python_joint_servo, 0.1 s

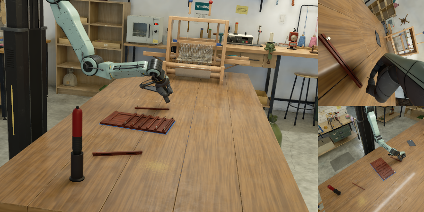R joints 3 25 76 46 -92 -119, 673 124 37, 45 20 -87, -37 93 2, 0, tips 22 47 128, 25 67 130, 8 53 82, -14 50 72. Torso joints 610. Base. Camera 1140 -1741 566, -26 93 -28, 96 29 7
arm.servo_j([0.053, 0.443, 1.327, 0.811, -1.604, -2.072])
arm.gripper.move(0.000)
arm.move_thumb(0.022, 0.047, 0.128)
arm.move_index(0.025, 0.067, 0.130)
arm.move_middle(0.008, 0.053, 0.082)
arm.move_ring(-0.014, 0.050, 0.072)
torso.move(0.610)
base.move(0.000, 0.000, 0.000)

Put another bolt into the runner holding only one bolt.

arm.servo_j([0.093, 0.364, 1.379, 0.881, -1.476, -2.225])
arm.move_thumb(0.022, 0.048, 0.127)
arm.move_index(0.025, 0.065, 0.129)
arm.move_ring(-0.014, 0.050, 0.073)
